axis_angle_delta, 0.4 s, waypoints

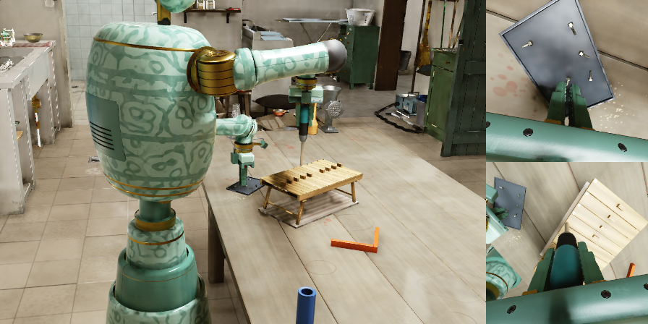R 511 -141 1034, 1 0 -100, 71 -71 0, 31. L 409 46 784, 0 0 -100, -43 -90 0, 7. Base. Camera -816 -1275 1507, 64 69 -34, 74 -67 2

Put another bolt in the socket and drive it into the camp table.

right position: 0.1 0.0 -0.5; rotation: -0.78 0.63 0.00 0.2; gripper: 0.0
left position: 0.2 0.0 -0.9; gripper: 0.8
base: 0.0 0.0 0.0
